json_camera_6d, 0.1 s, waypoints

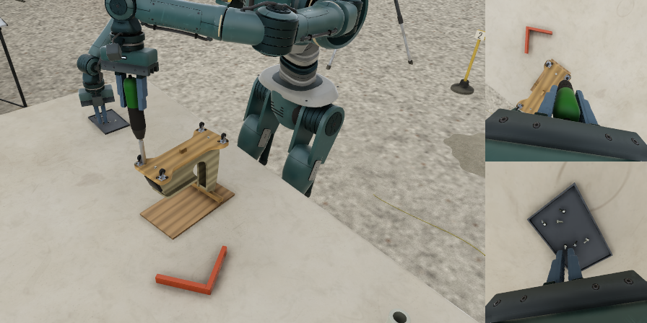R -502 -151 1500, 0 80 60, 94 -20 26, 8. L -242 -131 929, -4 88 48, -95 -18 25, 34. Base. Camera 800, 0 -80 -60
{"right": {"position": [-0.502, -0.151, 1.500], "rotation": [-0.328, -0.565, 0.757, 0.945, -0.199, 0.261], "gripper": 0.008}, "left": {"position": [-0.242, -0.131, 0.929], "rotation": [-0.308, 0.444, -0.841, -0.950, -0.183, 0.252], "gripper": 0.034}, "base": [0.000, 0.000, 0.000]}

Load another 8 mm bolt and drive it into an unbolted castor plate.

{"right": {"position": [-0.502, -0.150, 1.499], "rotation": [-0.332, -0.563, 0.757, 0.943, -0.203, 0.263], "gripper": 0.009}, "left": {"position": [-0.242, -0.126, 0.931], "rotation": [-0.311, 0.448, -0.838, -0.950, -0.179, 0.257], "gripper": 0.000}, "base": [0.000, 0.000, 0.000]}
